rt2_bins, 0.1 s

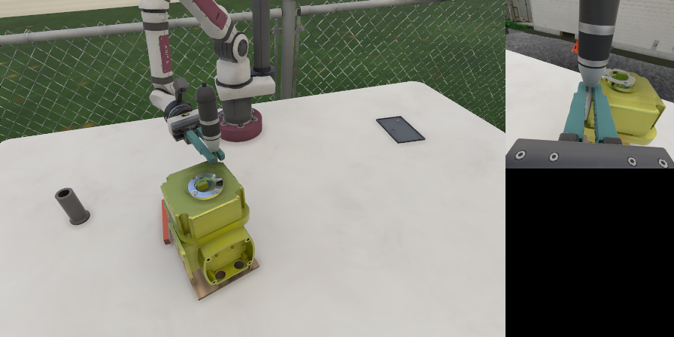R 405 -111 206, 91 39 -15, 39 -92 3, 10. Camera 866 -125 561, -74 15 -65, 22 97 -4

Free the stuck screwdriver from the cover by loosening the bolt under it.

0 128 128 128 128 128 140 255
